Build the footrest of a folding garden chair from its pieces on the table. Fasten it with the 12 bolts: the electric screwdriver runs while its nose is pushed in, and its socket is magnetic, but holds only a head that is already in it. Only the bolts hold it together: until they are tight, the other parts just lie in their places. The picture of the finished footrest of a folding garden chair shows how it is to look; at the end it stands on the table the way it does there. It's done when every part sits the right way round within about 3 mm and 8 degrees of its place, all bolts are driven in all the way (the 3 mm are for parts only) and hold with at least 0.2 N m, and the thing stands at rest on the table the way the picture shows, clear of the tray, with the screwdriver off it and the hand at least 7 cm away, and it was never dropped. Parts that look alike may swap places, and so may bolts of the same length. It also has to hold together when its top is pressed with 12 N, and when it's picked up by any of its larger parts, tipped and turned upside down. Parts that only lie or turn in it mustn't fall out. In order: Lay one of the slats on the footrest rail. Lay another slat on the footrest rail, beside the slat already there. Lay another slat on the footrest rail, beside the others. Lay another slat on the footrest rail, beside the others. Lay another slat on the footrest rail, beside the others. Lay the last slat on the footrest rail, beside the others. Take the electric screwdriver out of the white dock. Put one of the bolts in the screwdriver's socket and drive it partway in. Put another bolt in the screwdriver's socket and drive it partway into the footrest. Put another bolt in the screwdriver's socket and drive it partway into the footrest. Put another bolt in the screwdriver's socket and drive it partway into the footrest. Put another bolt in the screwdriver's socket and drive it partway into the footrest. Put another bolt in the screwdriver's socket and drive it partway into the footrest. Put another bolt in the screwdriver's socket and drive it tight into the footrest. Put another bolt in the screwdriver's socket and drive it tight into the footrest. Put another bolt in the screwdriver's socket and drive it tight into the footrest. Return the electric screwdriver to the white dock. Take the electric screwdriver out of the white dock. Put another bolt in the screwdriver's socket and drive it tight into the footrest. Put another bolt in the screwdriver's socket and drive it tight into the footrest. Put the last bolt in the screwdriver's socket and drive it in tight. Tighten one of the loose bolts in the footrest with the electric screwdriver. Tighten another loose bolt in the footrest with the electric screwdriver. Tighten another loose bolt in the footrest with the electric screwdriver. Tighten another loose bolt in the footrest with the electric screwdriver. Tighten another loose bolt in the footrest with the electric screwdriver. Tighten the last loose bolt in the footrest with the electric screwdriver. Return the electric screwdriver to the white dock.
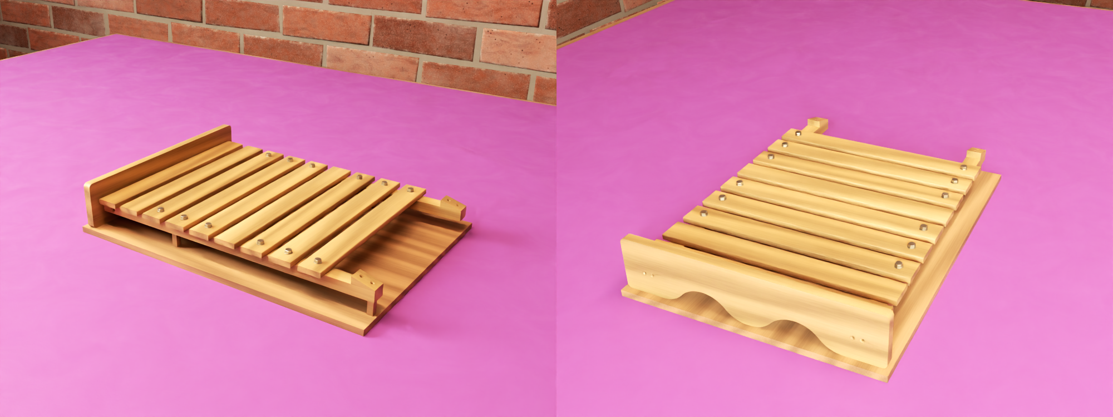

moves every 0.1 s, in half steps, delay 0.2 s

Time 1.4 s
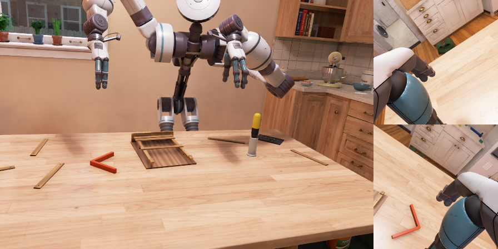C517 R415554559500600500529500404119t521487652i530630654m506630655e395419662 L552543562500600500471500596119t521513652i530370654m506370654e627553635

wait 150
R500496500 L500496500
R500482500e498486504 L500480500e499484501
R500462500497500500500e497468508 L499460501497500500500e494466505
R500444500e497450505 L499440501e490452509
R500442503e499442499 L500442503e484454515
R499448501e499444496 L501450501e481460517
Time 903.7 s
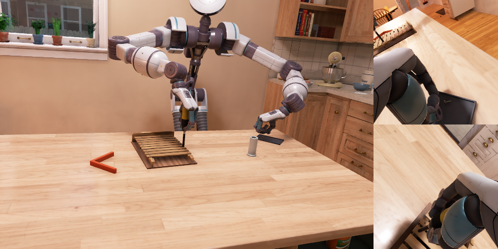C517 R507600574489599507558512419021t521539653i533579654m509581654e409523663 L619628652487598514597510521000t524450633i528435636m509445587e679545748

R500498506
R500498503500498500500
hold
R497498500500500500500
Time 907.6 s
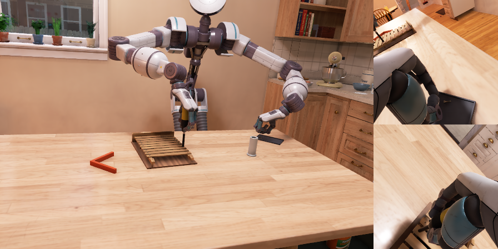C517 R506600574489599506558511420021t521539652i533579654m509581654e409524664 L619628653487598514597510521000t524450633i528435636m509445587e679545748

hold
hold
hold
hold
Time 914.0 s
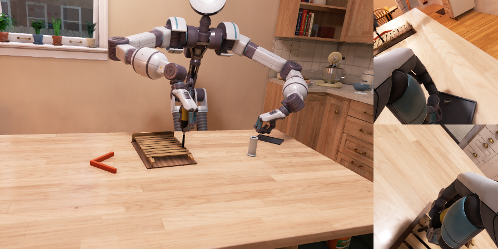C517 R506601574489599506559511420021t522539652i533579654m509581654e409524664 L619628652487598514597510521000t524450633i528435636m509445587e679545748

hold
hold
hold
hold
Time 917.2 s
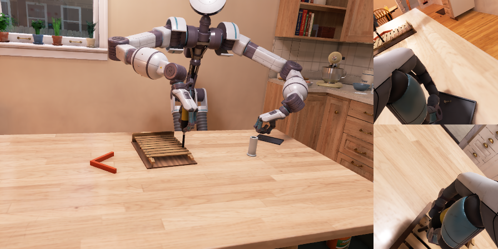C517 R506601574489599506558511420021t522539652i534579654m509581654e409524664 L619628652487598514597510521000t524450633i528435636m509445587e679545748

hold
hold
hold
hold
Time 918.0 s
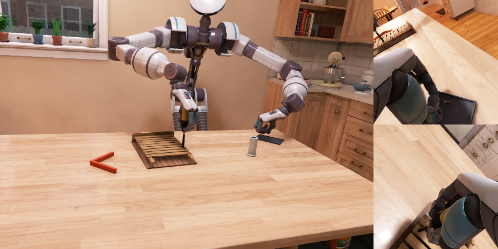C517 R506601574489599506558511420021t522539652i534579654m509581654e409524664 L619628652487598514597510521000t524450633i528435636m509445587e679545748

hold
hold
hold
hold
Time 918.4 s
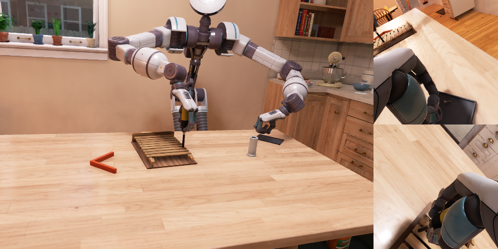C517 R506601574489599506558511420021t522539652i534579654m509581654e409524664 L619628652487598514597510521000t524450633i528435636m509445587e679545748

hold
hold
hold
hold
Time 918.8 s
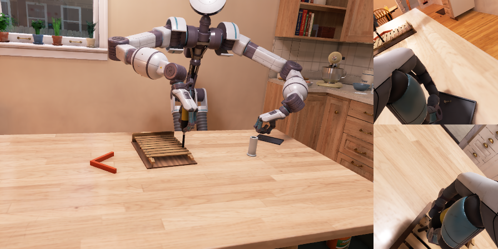C517 R506601574489599506558511420021t522539652i534579654m509581654e409524664 L619628652487598514597510521000t524450633i528435636m509445587e679545748

hold
hold
hold
hold
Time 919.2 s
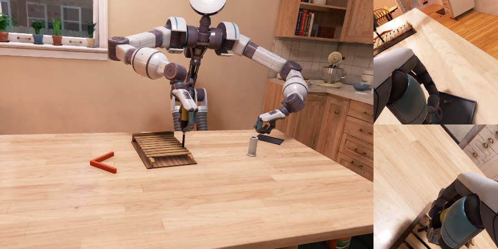C517 R506601574489599506558511420021t522539652i534579654m509581654e409524664 L619628652487598514597510521000t524450633i528435636m509445587e679545748

hold
hold
hold
hold
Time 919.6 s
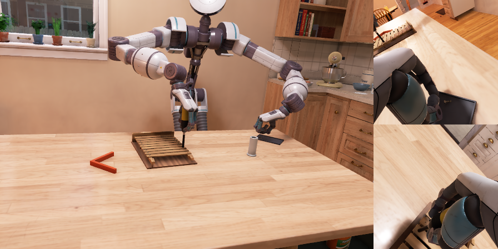C517 R506601574489599506558511420021t522539652i534579654m509581654e409524664 L619628652487598514597510521000t524450633i528435636m509445587e679545748

hold
hold
hold
hold
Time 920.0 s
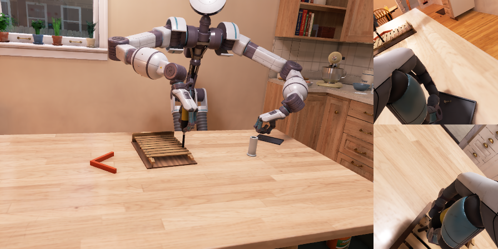C517 R506601574489599506558511420021t522539652i534579654m509581654e409524664 L619628652487598514597510521000t524450633i528435636m509445587e679545748

hold
hold
hold
hold
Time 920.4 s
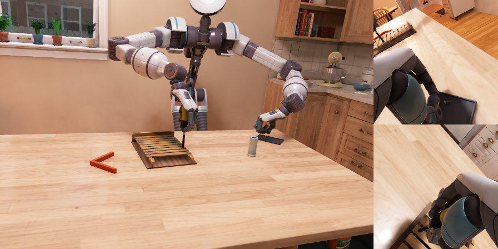C517 R506601574489599506558511420021t522539652i534579654m509581654e409524664 L619628652487598514597510521000t524450633i528435636m509445587e679545748

hold
hold
hold
hold
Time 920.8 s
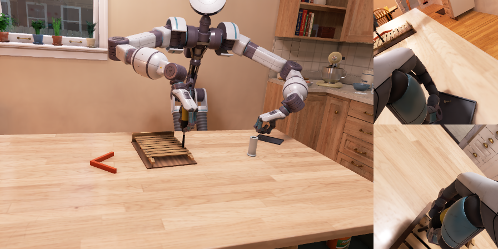C517 R506601574489599506558511420021t522539652i534579654m509581654e409524664 L619628652487598514597510521000t524450633i528435636m509445587e679545748

hold
hold
hold
hold
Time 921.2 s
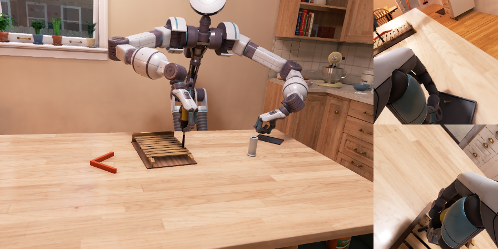C517 R506601574489599506558511420021t522539652i534579654m509581654e409524664 L619628652487598514597510521000t524450633i528435636m509445587e679545748

hold
hold
hold
hold
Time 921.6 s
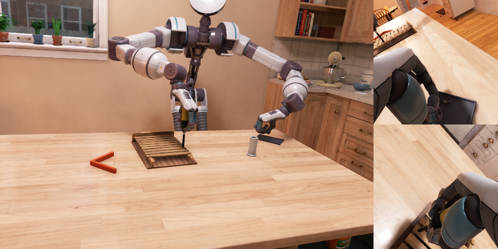C517 R506601574489599506558511420021t522539652i534579654m509581654e409524664 L619628652487598514597510521000t524450633i528435636m509445587e679545748

hold
hold
hold
hold
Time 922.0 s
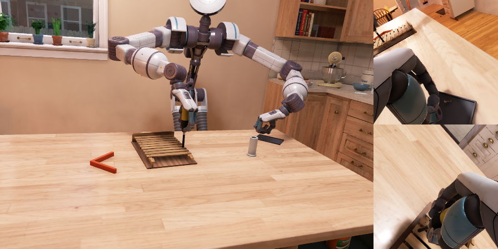C517 R506601574489599506558511420021t522539652i534579654m509581654e409524664 L619628652487598514597510521000t524450633i528435636m509445587e679545748

hold
hold
hold
hold
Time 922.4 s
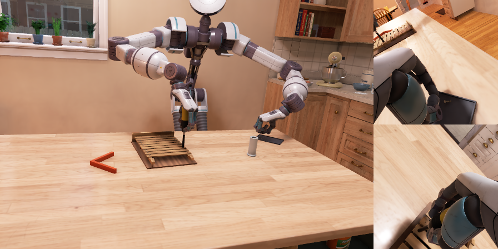C517 R506601574489599506558511420021t522539652i534579654m509581654e409524664 L619628652487598514597510521000t524450633i528435636m509445587e679545748

hold
hold
Rm499486494 L500502503i500500499m500500501
L500508508t500503500i499496500m500500503
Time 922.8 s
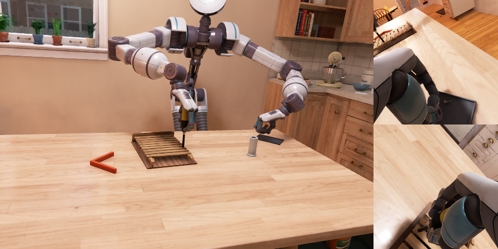C517 R506601574489599506558511420021t522539652i534579654m509581654e409524664 L619628652487598514597510521000t524450633i528435636m509445587e679545748

L499514514500502500500t500506500i499493500
L499518520500504500500i499492500m500500503
L497516521500506500500t500504500m500500503
L498514518
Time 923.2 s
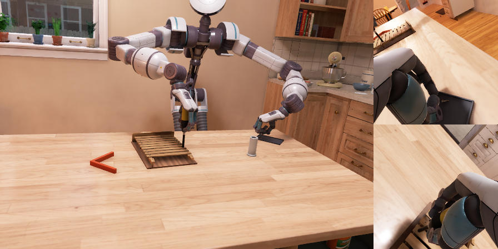C517 R506601574489599506559511420021t522539652i534579654m509581654e409524664 L618630654487598515597510521000t524454633i527430635m509446590e679545750

L498508513m500500502
hold
hold
hold
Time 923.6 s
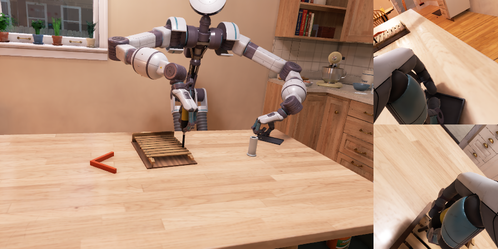C517 R506601574489599506559511420021t522539652i534579654m509581654e409524664 L618632657487598515598510518000t524457633i527427635m509446593e679546751

hold
hold
L500500500
hold
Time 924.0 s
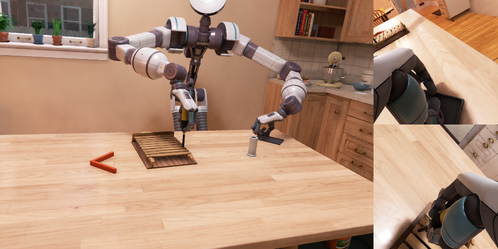C517 R506601574489599506559511420021t522539652i534579654m509581654e409524664 L618632657487598515598510518000t524457633i527426635m509446593e679546751

L500502500
L501504501
L500506503
L501508501
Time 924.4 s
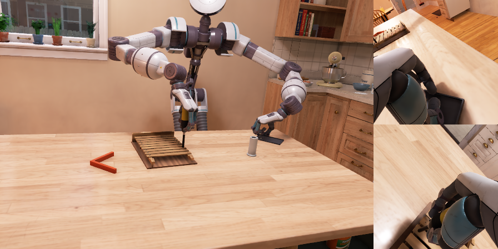C517 R506601574489599506559511420021t522539652i534579654m509581654e409524664 L618632657487598515598510518000t524457633i527426635m509446593e679546751

L500510500
L500510500
L500510500
L500508500
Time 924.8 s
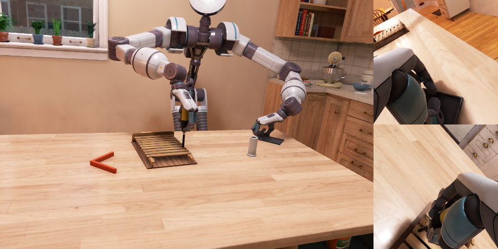C517 R506601574489599506559511420021t522539652i534579654m509581654e409524664 L618634657487598515598510518000t524457633i527426635m509446593e679547751

hold
Li500500501
hold
hold
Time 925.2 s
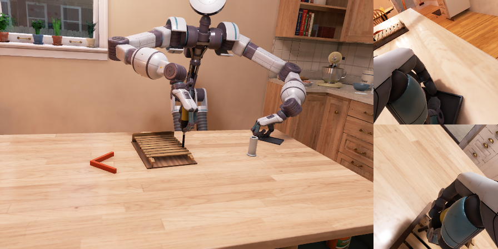C517 R506601574489599506559511420021t522539652i534579654m509581654e409524664 L618635657487598515598510518000t524457633i527427635m509446593e678548751

hold
Lt500500501
Li499499501
Lt500499501i499500501
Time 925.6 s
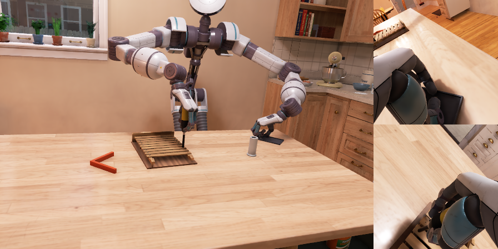C517 R506601574489599506559511420021t522539652i534579654m509581654e409524664 L618635657487598515598510518000t524457633i527427635m509446593e678548751

Lt500496500i500504501
Lt500495500
Li500505500
Lt500496500i500505500
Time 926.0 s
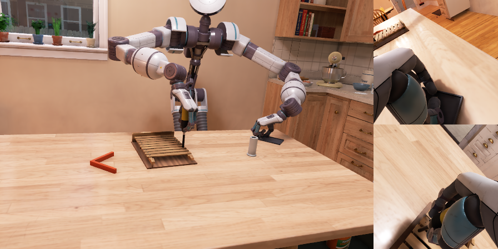C517 R506601574489599506559511420021t522539652i534579654m509581654e409524664 L618635657487598515598510518000t524454633i527429635m509446593e678548750

Lt500496500
L501504501t500499499i500501500m500500499
Lt501497498i501503499m500500496
Li501504498
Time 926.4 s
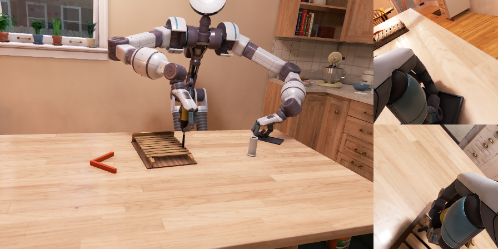C517 R506601574489599506559511420021t522539652i534579654m509581654e409524664 L618635657487598515598510518000t524450634i528433635m509446593e678548750

Lt501496498m500500496
Lm500500496
Lm500500496
Lm500500496
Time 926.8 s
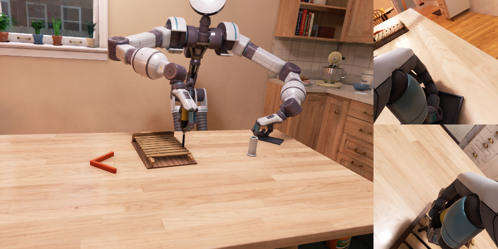C517 R506601574489599506559511420021t522539652i534579654m509581654e409524664 L618635657487598515598510518000t524450633i528434635m509446588e678548750

L503498503m500500496
L503490503m500500496
L501484501m500500496
L500482500m500500497e506488498
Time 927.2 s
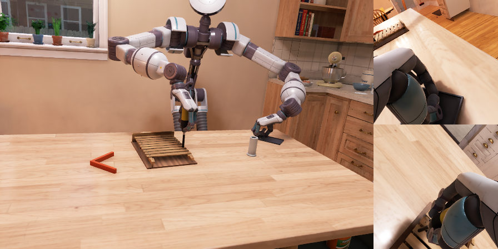C517 R506601574489599506559511420021t522539652i534579654m509581654e409524664 L618635657487598515598510518000t524450633i528434635m509445583e679548751

L500488500m500499497
hold
hold
hold
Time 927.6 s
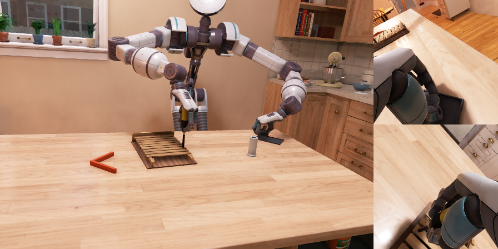C517 R506601574489599506559511420021t522539652i534579654m509581654e409525664 L618632657487598515598510518000t524450633i528434635m509445579e680546751

hold
hold
hold
hold
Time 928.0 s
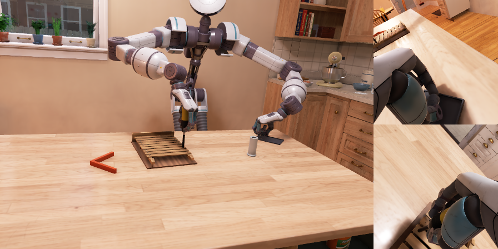C517 R506601574489599506559511420021t522539652i534579654m509581654e409524664 L618632657487598515598510518000t524450633i528434635m509444578e680546751

hold
hold
Rt502523492
hold
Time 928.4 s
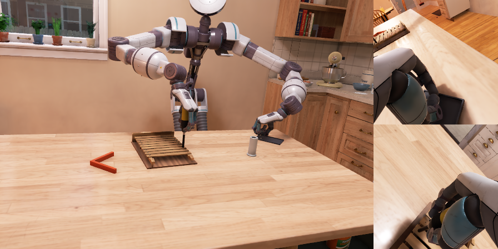C517 R506601574489599506559511420021t522539652i534579654m509581654e409524664 L618632657487598515598510518000t524450633i528434635m509444578e680546751

hold
R504498504496500504500e504492496 L500492500
R511498509491500511500 L500478497
R518498514486500518500 L499468490503502489500
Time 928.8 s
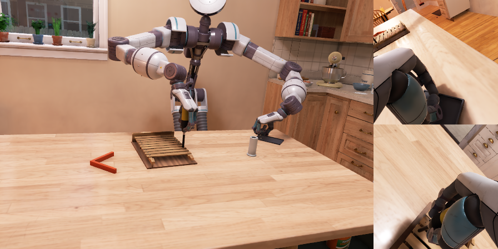C517 R506601574489599506558511420021t522539652i534579654m509581654e409524664 L618632657487598515598510518000t524450633i528434635m509444578e680546751

R523502517483500520500i498493498 L497466487507502475500
R523504517483500523500 L493466480509502465500
R523504517482500524500 L493468480508502461500
R525506516480500523500 L493474480505500461500e493458450
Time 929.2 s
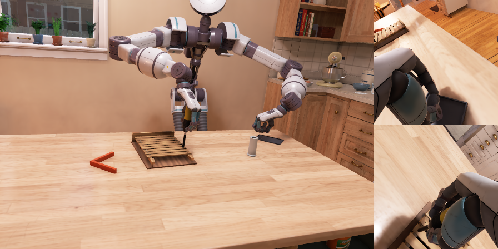C517 R509601577477597497557511419021t522539652i533579654m509581654e413524661 L618626655498598518598499518000t524450633i528434635m509444578e679540746

R522508515482500522500t501523492e529502482 L493476480502498460500
R518506514486500518500 L493476480499498460500
R512502508 L493476477498498459500
R507496505496500504500 L490478474495496459500
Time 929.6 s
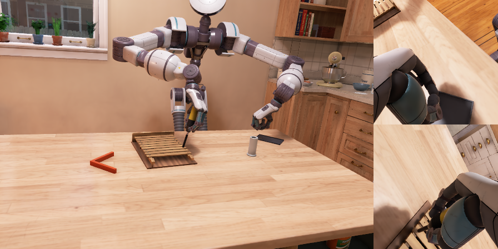C517 R513602579462592486555510417021t522539652i533579654m508581654e418524658 L618621652524595521594472518000t524450633i528434635m509444578e678533736

R504490504 L492478475492494461500
R504480504500498500500 L492478475488494462500
R504470504503498497500 L495478473485494462500
R510458502t500523492 L492480473484496464500
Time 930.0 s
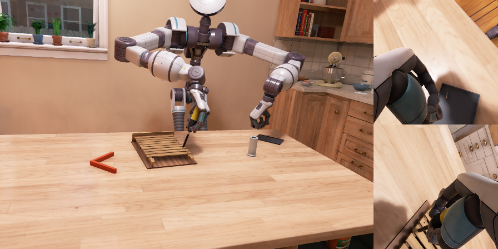C517 R514602580459590484555510417021t522539652i533579654m508581654e419524658 L617616647549586518583448522000t524450633i528434635m509444578e674528728

R514448498 L492482473479494465500e478478463
R529438496502504496500 L493484474478494466500
R543430497502510493500 L495484473475494469500
R558434502502514490500e541480477 L493488474473496470500
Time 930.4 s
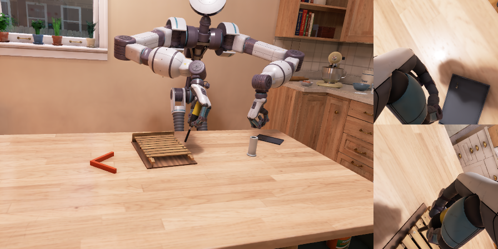C517 R517593580461591485556510417021t522539652i533579654m508581654e420520657 L617612641568573511566433534000t524450633i528434635m509444578e669523720

R568436504502516490500 L493486474470496473500
R576440510503516489500 L493486474469498474500
R576448516503516489500 L493486474466498477500
R577450517502514490500e558486478 L494488476464498478500e487502485
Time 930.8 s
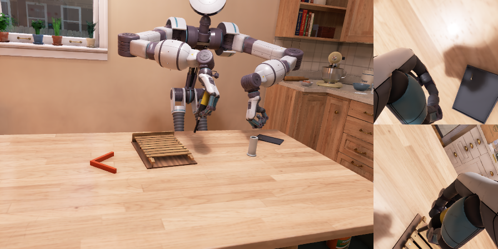C517 R529581581466593490548508413021t522539652i533579654m508581654e429517652 L616608635581559501551430549000t524450633i528434635m509444578e666523716

R580454520502514490500t500523492 L493488477464498481500
R581456522503512492500 L497488479463500482500
R581462525503512492500e566490481 L496492480463502485500
R581464525502512493500 L497492481462502488500
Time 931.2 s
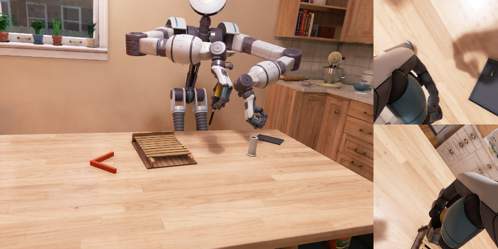C517 R545571584472596495539507408021t522539652i533579654m508581654e441516647 L615605629588546490540437567000t524450633i528434635m509444578e663524713

R584464525502512493500 L496490480461504489500
R582470526502512493500e573494486 L497492481461506489500i500502499e498516504
R584472525503512492500t499523492 L498492483461506492500
R584474525503512492500 L497492484461508495500
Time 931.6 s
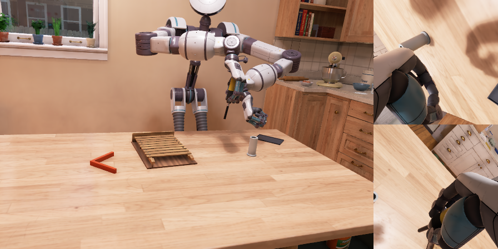C517 R561565589477597499532507405021t522539652i533579654m508581654e455514644 L615602624591535478537455581000t524450633i528435635m509444578e663528714

R583476528503512492500e577492493 L495492486461508495500
R585478529502514493500 L497494487461510495500
R585478529502514493500 L497492487460512498500e505518512
R585482532505514493500 L498494489462512499500
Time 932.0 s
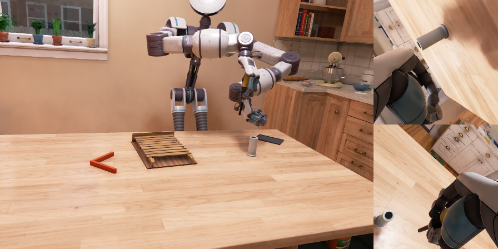C517 R578560594483598504523508403021t522539652i533579654m508581654e470513642 L614600620591525466539477589000t524450633i528435635m509444578e663532716

R583482533503514492500e578494503 L498492489460514501500
R583488536503514492500 L497492487462514502500
R581496540503514492500 L495494488463516503500
R577506544505514493500e574508514 L492490488472512501500e498512504
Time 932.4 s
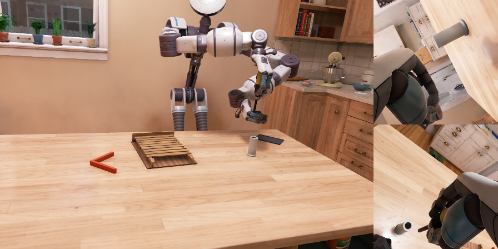C517 R596557600488599508514509401021t522539652i533579654m508581654e486513643 L613597616587515453547502588000t524450633i528435634m509444578e664536718

R570514545503514495500 L489488488483508499500
R551518540502510496500i499493498 L489484488
R529522530
R513512515
